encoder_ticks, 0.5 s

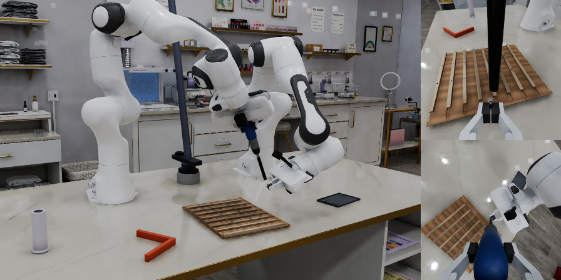R joints 28 -7 2 135 45 50 -133, 466 -44 305, -12 55 -82, 75 60 29, 34. L joints 36 31 -16 123 82 72 29, 498 39 97, -30 -83 -46, -94 34 0, 2. Camera 1574 -923 509, -82 54 -17, 55 84 1
2363,1967,2073,3588,2558,2613,535,34,2454,2406,1864,3443,2986,2871,2377,2

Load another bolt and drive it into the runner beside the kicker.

2365,1993,2074,3580,2569,2598,520,0,2469,2408,1848,3443,2992,2878,2377,3
